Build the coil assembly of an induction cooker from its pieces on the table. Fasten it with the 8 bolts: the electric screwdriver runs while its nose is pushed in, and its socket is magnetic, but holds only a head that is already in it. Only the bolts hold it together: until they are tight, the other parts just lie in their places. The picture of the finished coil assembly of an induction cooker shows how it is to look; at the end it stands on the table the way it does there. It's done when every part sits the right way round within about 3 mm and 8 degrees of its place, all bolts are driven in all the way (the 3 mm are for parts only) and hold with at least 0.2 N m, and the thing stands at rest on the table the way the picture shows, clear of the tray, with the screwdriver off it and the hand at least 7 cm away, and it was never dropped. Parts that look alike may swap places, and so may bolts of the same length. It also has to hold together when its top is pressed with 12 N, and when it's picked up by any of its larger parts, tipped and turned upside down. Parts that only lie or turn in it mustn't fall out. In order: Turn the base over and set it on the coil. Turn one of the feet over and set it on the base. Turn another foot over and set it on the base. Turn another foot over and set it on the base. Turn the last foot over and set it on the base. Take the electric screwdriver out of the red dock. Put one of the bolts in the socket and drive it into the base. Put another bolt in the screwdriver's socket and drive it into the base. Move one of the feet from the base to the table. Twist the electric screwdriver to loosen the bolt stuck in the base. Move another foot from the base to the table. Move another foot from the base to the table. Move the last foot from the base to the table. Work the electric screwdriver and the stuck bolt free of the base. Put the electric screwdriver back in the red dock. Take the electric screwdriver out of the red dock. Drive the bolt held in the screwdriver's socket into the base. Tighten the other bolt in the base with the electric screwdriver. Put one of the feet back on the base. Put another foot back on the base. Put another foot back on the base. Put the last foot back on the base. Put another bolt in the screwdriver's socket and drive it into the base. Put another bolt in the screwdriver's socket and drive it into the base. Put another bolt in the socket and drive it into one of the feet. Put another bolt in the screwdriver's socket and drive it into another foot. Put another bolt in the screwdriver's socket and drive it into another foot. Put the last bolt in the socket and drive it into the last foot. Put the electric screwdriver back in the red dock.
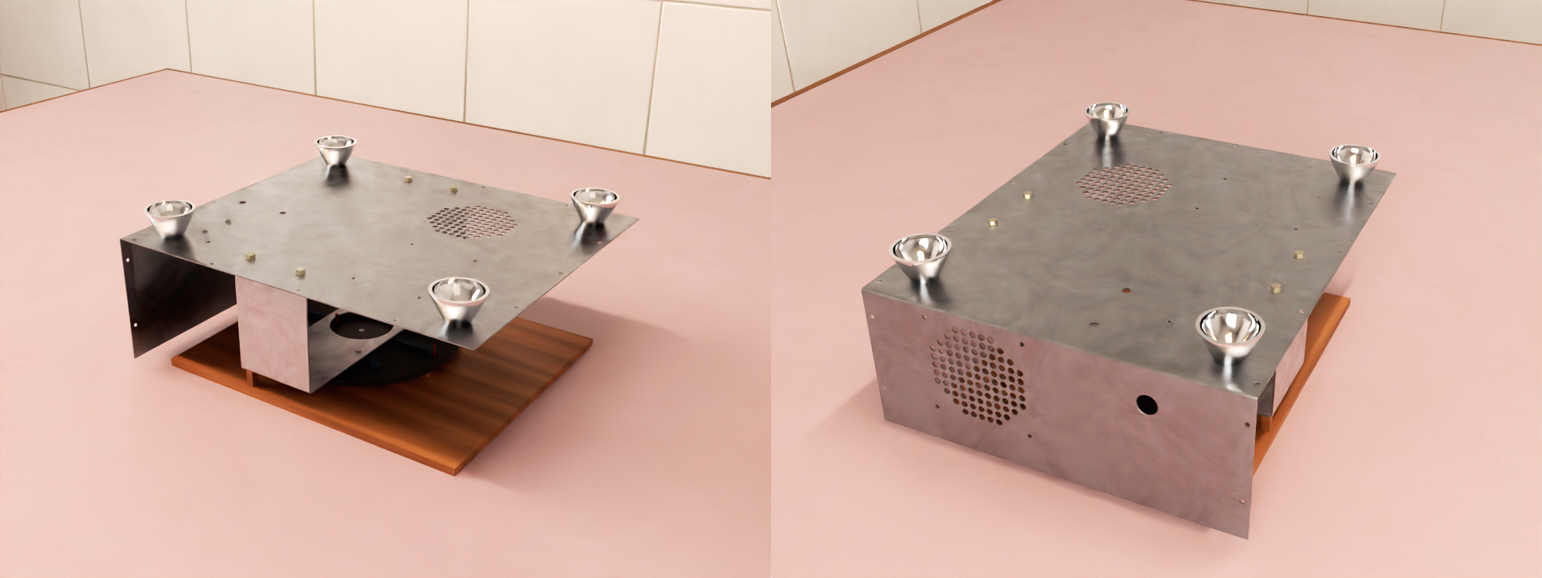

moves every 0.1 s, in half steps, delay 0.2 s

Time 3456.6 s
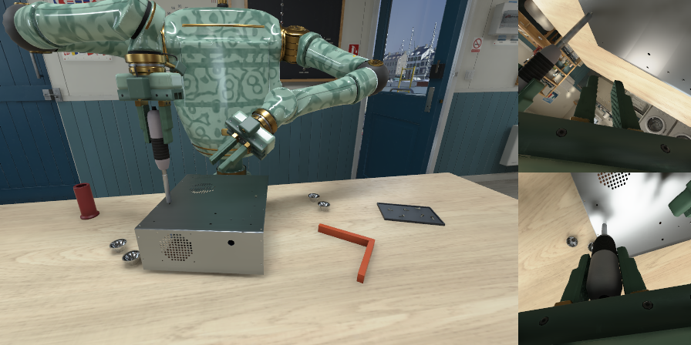C521 R450530371500600500598500483032e381473396 L478543371432550446574549454018e579500431

R500508500501500502500
hold
hold
R498508501
hold
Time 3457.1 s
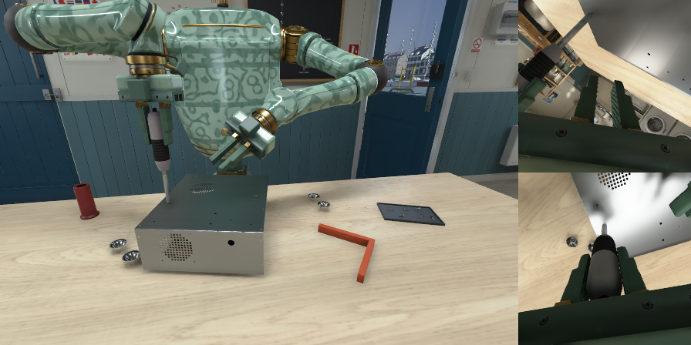C521 R450530371500600500598500483032e382474396 L478543371433550446574549454018e579500431

R498508501
hold
R498508501
R498510501
hold
